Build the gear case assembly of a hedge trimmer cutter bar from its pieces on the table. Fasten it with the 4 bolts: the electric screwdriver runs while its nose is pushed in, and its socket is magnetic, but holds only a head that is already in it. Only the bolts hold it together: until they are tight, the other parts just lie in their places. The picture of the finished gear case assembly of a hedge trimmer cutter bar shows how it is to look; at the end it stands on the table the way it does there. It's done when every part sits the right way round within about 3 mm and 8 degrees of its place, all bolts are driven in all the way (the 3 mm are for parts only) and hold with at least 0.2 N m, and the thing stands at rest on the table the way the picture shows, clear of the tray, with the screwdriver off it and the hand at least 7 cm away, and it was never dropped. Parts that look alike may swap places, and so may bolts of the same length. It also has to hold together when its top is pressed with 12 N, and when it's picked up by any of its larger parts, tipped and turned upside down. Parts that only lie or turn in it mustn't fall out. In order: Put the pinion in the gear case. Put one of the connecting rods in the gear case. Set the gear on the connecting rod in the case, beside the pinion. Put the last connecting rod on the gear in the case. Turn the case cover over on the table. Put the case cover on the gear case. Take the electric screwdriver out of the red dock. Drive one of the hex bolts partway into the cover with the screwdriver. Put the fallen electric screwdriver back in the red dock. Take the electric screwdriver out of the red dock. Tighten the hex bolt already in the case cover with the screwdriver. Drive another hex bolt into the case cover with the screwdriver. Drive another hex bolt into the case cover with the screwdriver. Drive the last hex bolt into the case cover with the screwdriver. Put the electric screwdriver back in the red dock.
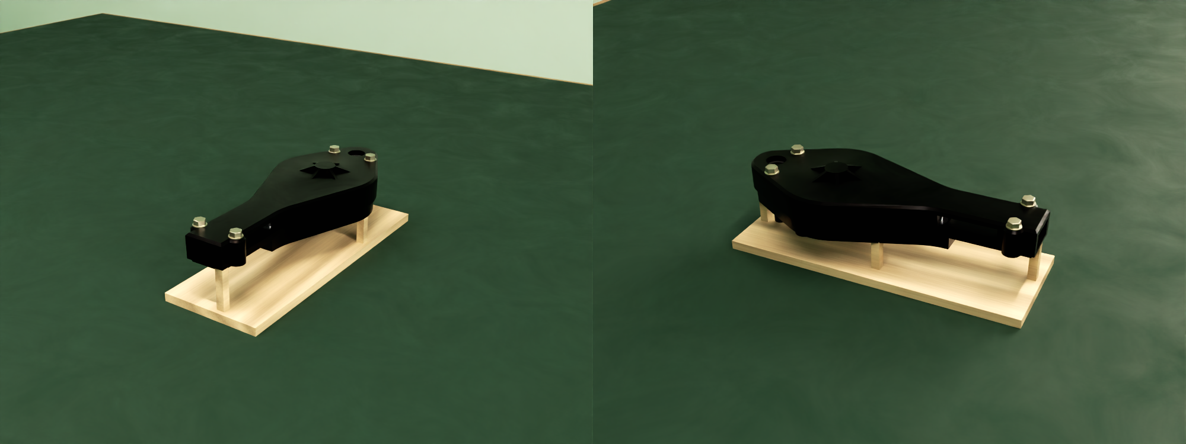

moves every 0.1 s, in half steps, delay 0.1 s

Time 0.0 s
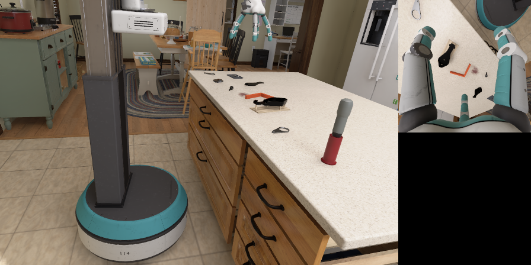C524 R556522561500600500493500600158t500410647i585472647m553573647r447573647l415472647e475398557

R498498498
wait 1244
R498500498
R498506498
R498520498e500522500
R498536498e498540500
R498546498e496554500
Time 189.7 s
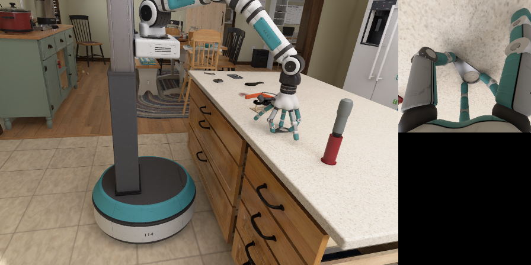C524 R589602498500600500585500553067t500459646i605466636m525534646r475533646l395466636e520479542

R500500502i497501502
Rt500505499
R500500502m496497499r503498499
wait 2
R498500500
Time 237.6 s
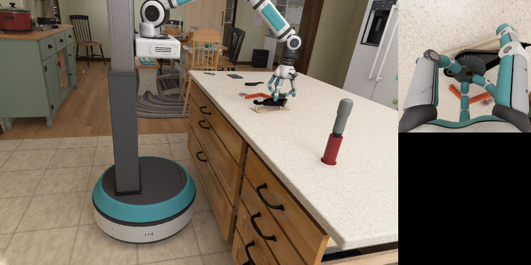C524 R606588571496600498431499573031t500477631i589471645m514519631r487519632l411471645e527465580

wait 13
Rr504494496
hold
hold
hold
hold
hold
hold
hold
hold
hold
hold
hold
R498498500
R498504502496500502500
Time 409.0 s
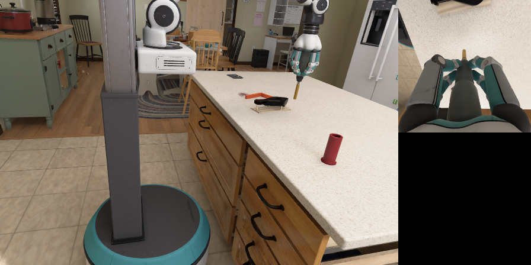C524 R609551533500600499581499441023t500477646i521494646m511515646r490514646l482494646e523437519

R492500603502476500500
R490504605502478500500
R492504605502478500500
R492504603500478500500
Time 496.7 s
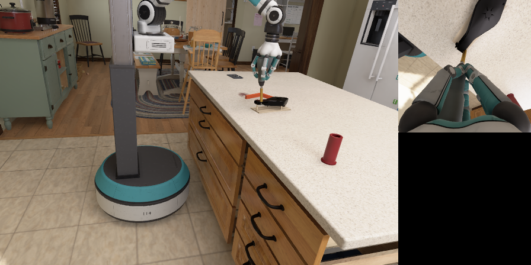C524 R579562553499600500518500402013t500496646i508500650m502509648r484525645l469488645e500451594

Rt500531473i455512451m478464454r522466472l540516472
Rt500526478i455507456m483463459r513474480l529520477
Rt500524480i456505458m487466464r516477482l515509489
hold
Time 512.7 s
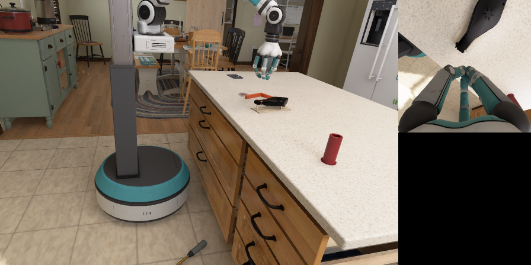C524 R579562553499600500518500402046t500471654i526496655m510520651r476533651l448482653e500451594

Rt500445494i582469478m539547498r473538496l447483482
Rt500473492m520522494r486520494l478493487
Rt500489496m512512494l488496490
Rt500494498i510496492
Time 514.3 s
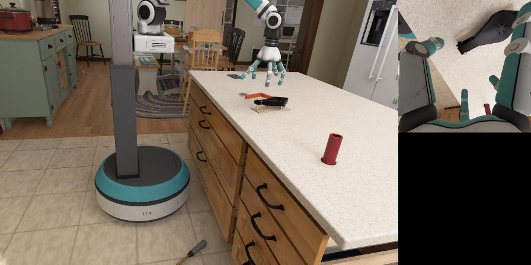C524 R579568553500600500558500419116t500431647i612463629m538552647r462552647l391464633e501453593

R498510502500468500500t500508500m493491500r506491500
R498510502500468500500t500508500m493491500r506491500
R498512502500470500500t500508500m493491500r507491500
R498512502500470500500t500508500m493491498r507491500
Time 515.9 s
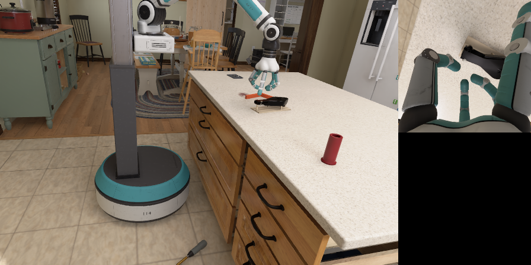C524 R580579553500600500600500500026t500476633i612463629m511515632r489515633l391464633e505459592

R498510500498470498500t500506500
R498510500498470498500t500502499m499499499r501498499
R496512500500468500500t500506496i498501502m496495496r504495496l498500498
R496512500500468500500t500502500i500500499m499500500r500500499
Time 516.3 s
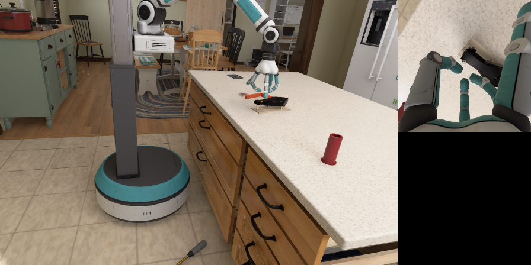C524 R580582553500600499597500524019t500481632i612463630m510514632r490513632l391465633e506460592

R498510498500472500500m500501501r499501501
R498510500500476500500r498503502l498499498
R498506502500484500500
R498502502500492500500i501500500
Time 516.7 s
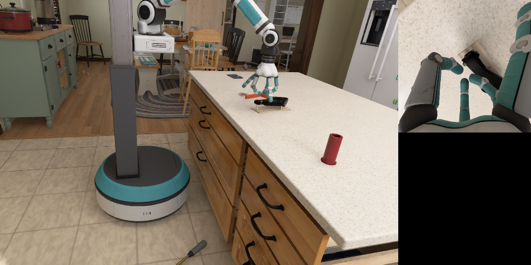C524 R580585553500600499591500541019t500482633i612463629m510514632r489514633l393465635e506461591

Ri500500501
Ri500500501
hold
hold
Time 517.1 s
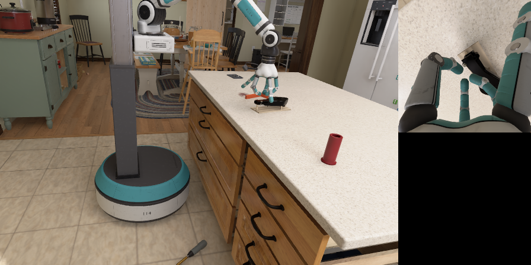C524 R580585553500600499591500542020t500482633i612464630m510514633r489515633l393465635e507461591

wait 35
R498502500
R498510500
R498518500
R498522500502502498500
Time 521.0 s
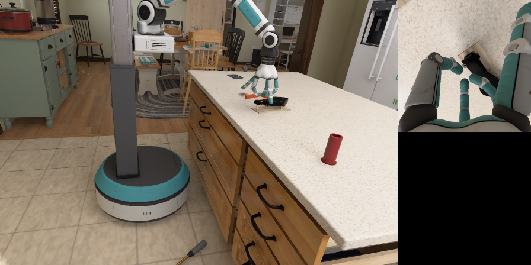C524 R580587553500600499591500542020t500482633i612464630m510514633r489515633l393465635e507463591

R498520502
R498514502
R498506502
R498502502
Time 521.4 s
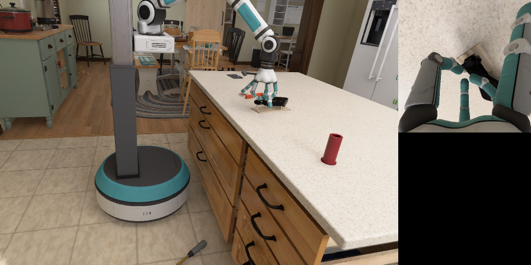C524 R580591553501600500591499541020t500482633i612464630m510514633r489515633l393465635e508465590

hold
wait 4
R498500502
R500504502
R500504500
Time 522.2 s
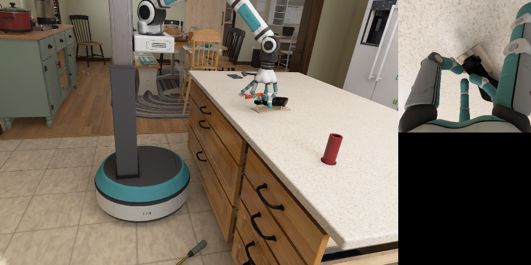C524 R580591553501600500591499541020t500482633i612464630m510514633r489515633l393465635e508465590

R498504500500500502500
R498502500
R498502502
hold
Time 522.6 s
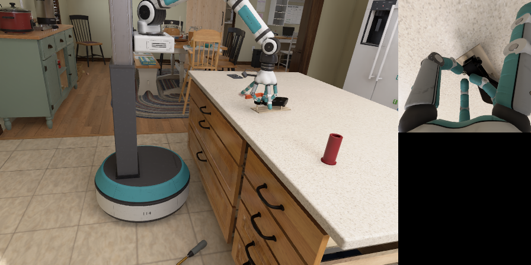C524 R580593553500600500591500541020t500482633i612464630m510514633r489515633l393465635e509467590

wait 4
Rt500502500m499498500r501498500l494498494
Rt500502499m500499499r501499499
Rt500504498i499500501m498497498r502497498l496499496
Rt500505497i495502504m497496497r503496497l501500500
Rt500503498i492503507m498497498r502497498l504501503
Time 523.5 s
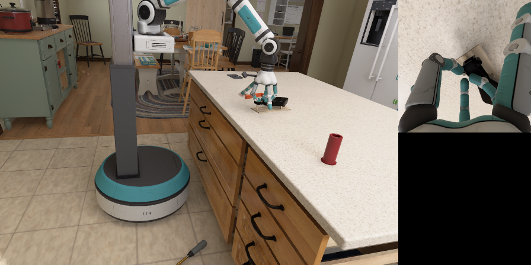C524 R580593553500600500591500541015t500485632i611464630m509513631r491513632l393465634e509467590

Rt500503498m498497498r502497498l504501503
Rt500502499i494502505r502498499l503501502
Ri494502505
Rm499499500l499500500
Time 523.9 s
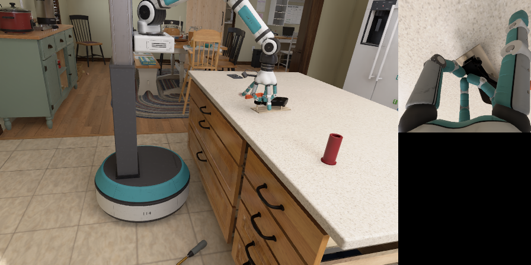C524 R580593553500600500591500541008t500489629i604466637m507510630r493510630l401468641e509467590

Rt500501500m498499500r501499500l498500499
Rt500501500
Rt500501500m498499500
Rt500500501m499500500r501500500
Rt500501500m499499499r502499499
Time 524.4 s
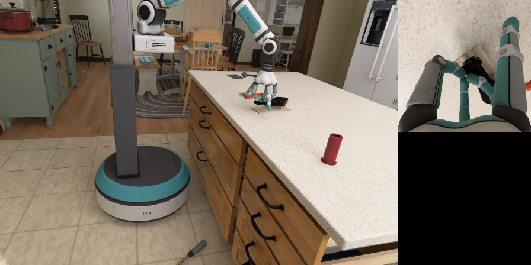C524 R580593553500600500591500541004t500491629i598468641m507508630r493508630l400468640e509467590

Rm498499499r502498499
Rt500502499m498498499
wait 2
Rt500501500r503499499
Rm498499499
Rr503499499
Rt500501500m497499499r503498499
hold
Rm497499499
Rt500501500
Rm497499499
hold
Rt500501500
Rr503498498
Rm497498498
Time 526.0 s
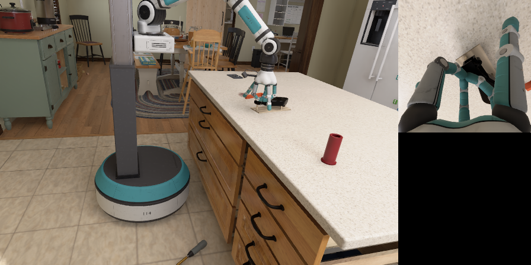C524 R580593553500600500591500541000t500493629i598468641m506506631r494506631l400468640e509467590

Rt500502499
hold
hold
hold
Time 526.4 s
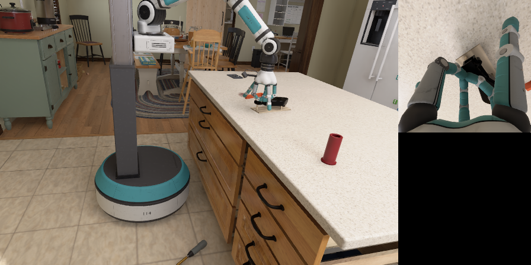C524 R580593553500600500591500541000t500494629i598468641m506506631r494506631l400468640e509467590

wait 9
R498496502
R498494502
R498492500
R498492500
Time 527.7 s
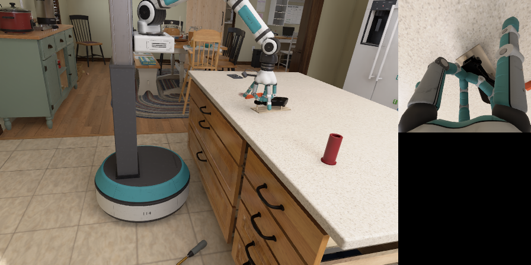C524 R580592553500600500591500541000t500494629i598468641m506506631r494506631l400468640e509466590

R498498502
R498502502
hold
hold
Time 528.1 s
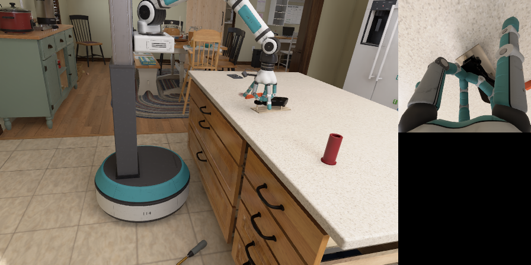C524 R580593553500600500591500541000t500494629i598468641m506506631r494506631l400468640e509466590

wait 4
R498496500
R498494498
R498492498
hold
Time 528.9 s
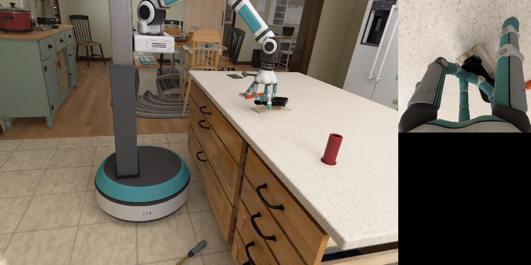C524 R580592553500600500591500541000t500494629i598468641m506506631r494506631l400468640e509466590

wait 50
Ri502499498m497499499
Rt500497501i504499497m499501500r501501500l496498497
Rt500492502i511496491m502506501r498505501
Rt500490503i511496491m504508502r496507502l490496491
Rr497507501
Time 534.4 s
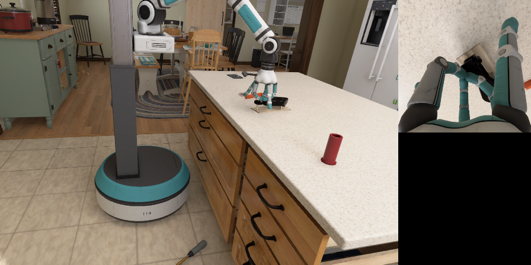C524 R580592553500600500591500541006t500489631i601467639m507508631r493508632l397466638e509466590

Ri506498495r498504501l493498494
Rl494498495
Rt500499500i505498496l494498495
hold
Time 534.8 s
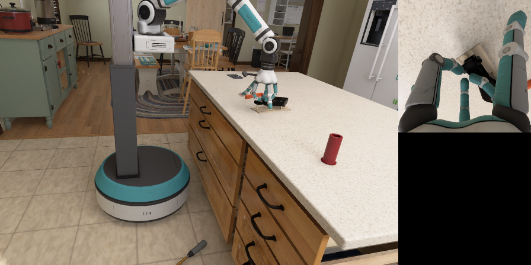C524 R580592553500600500591500541017t500484633i605466636m510514633r490513633l391464633e509466590

Rl497499497
Ri504499496
Ri504499496
Rl497499497
Ri503499498
Ri505499496
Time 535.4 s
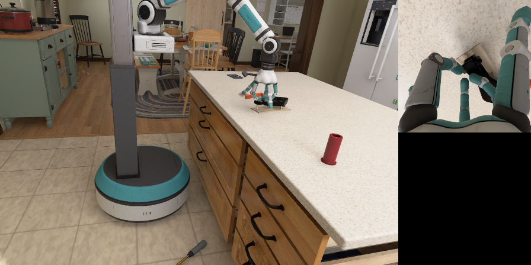C524 R580592553500600500591500541018t500483633i608465633m510514633r490513633l389464631e509466590

Ri504499496
hold
Ri502499498
R498500502500498498500i504499496
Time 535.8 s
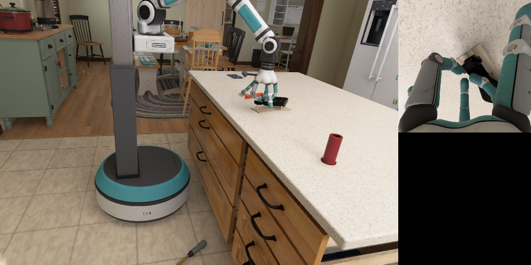C524 R580592553500600500591500541018t500483633i610464632m510514633r490513633l388463630e509466590

R496502502i504499496
R496502502i502499498
R498502502i502499498
R498502502
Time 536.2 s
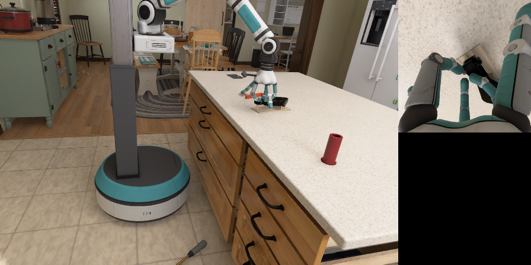C524 R580593553501600500591499542018t500483633i612464630m510514633r490513633l388463630e509466590

R498502502i501500499
hold
hold
hold
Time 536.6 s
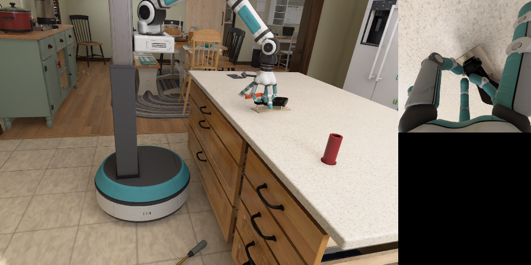C524 R580593553501600500591499542018t500483633i613463629m510514632r490513633l389464631e509466590

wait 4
Rm499500500l499500499
hold
Rt500502499i498500501m498498499r501498499l500501500
Rt500504497i495501504m498497497r503497497l502501502
Rt500506497i494502505m497496497r503496497l505502505
Ri494502505l507502505
Ri494502505r502498499l507502505
Ri494502505m499498499r502498499l506502505
